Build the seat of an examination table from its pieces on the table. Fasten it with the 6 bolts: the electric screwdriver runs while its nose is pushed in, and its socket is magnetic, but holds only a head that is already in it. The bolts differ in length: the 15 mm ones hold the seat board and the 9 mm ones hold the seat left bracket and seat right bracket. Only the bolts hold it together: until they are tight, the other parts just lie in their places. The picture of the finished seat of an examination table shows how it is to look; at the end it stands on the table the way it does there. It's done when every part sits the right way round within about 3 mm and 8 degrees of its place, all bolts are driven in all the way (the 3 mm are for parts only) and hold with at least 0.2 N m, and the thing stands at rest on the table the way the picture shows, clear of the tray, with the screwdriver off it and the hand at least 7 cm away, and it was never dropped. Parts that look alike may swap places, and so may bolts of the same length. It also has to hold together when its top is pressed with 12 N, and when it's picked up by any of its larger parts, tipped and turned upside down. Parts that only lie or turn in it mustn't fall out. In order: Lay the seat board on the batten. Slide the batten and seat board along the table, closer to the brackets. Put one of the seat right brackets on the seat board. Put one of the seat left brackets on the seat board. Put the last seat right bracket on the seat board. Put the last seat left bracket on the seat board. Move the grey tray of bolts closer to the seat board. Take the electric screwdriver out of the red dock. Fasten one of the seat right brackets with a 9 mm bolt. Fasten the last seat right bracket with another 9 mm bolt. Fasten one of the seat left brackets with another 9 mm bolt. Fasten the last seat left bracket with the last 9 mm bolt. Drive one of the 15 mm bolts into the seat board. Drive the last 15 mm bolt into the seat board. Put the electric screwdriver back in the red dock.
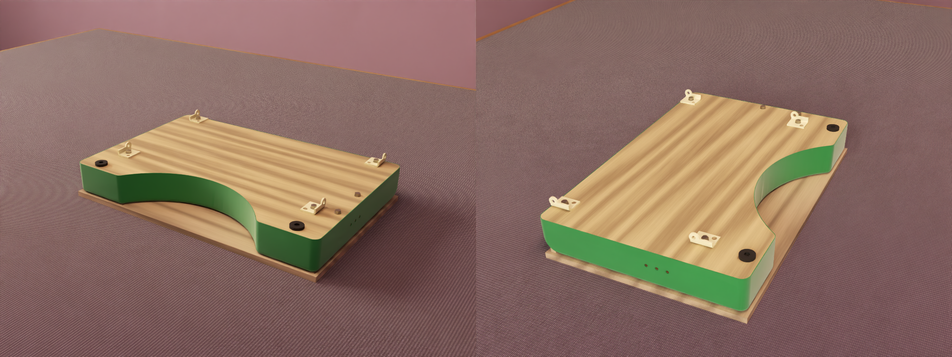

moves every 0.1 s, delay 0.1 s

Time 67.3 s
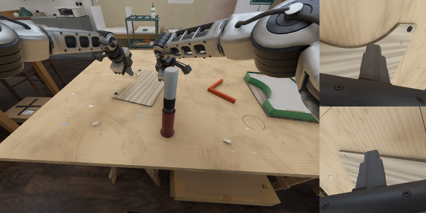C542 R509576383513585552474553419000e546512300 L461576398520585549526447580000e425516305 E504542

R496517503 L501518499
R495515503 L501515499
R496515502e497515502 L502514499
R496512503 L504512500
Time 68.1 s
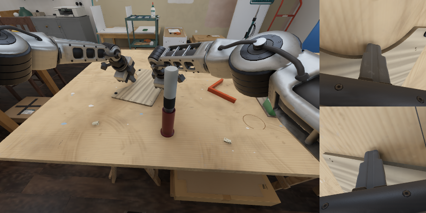C542 R505586384513585551474553419000e542522302 L463586397520585549526447580000e426520306 E504542

R492501502 L508501498
hold
L508501498499501499500
hold
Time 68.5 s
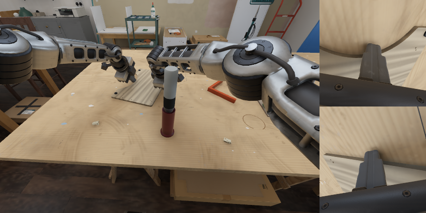C542 R505586385515585551474553419000e540524302 L463586397519585550526447581000e426519306 E504542

hold
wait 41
R491501501 L509501497
R489500502 L511501497
R488496502 L512497497
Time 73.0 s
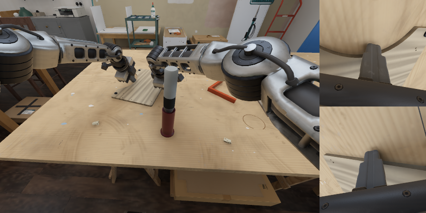C542 R505586385515585551474553419000e540524301 L463586397518585550526447581000e427519306 E504542

R488490501 L512491496
R488482500 L513483496
R489475499 L513476496
R490471499 L512470497
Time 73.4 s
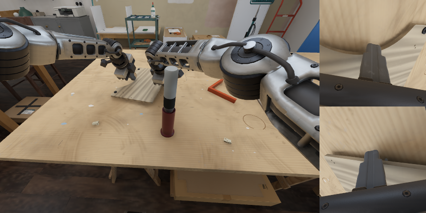C542 R505581386516585551474553419000e538523301 L463581397517585550526447581000e427517305 E504542

R490468498 L512467497
R489467498 L511466497
R489467499 L511465497
R489469499 L512466497
